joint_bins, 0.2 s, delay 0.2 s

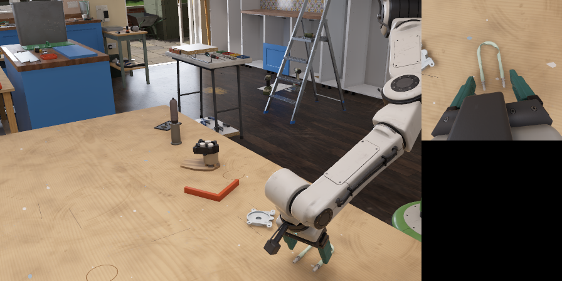R joints -48 69 110 45 -98 -88 161, 781 160 41, -44 -16 -88, -35 94 0, 78. Torso joints 490. Base. Camera 1373 788 645, -45 -82 -36, -87 49 -4

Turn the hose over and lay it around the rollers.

131 124 128 121 129 130 132 213 128 128 128 128
